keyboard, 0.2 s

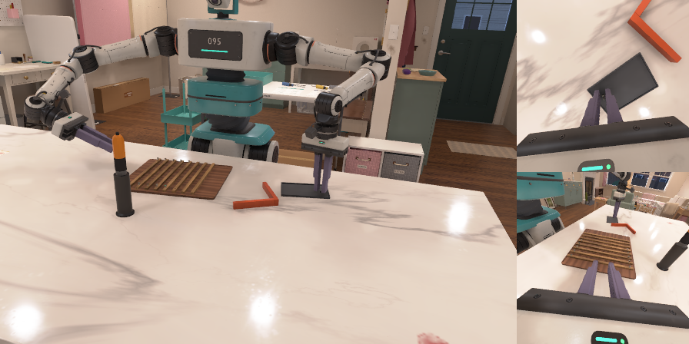R -459 398 1193, 90 44 -5, -6 0 -100, 25. L 208 470 1084, 2 100 4, -86 0 51, 13. Base. Camera 495, 1 37 93, 100 -4 0

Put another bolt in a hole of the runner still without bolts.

L> d1 f1 w1
